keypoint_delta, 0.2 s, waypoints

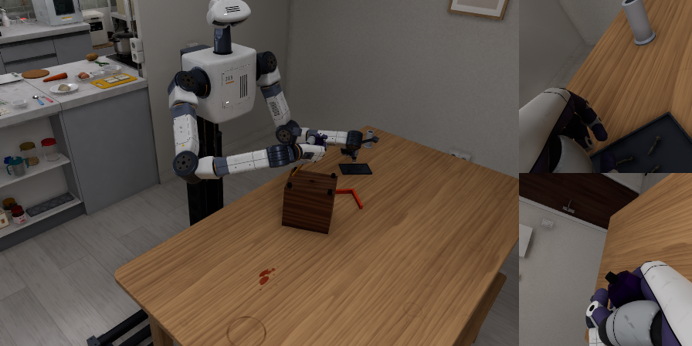R 233 673 1334, 30 -9 95, 90 36 -25, 0, tips 35 65 102, 20 37 68, 5 36 68, -9 31 65, -21 30 63. L 490 1023 1777, 17 98 11, 4 10 -99, 5, tips 18 -33 107, 18 -61 108, 6 -44 74, -10 -40 66, -22 -39 60. Base. Camera 1065, 1 53 85, 100 -2 0

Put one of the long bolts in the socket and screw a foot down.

R500499500500501501500501501t499504497i501509489m500510489r498512487l499508482 L502524499502500500508499500t500500500m500500501r500500501l500500500 B500500500
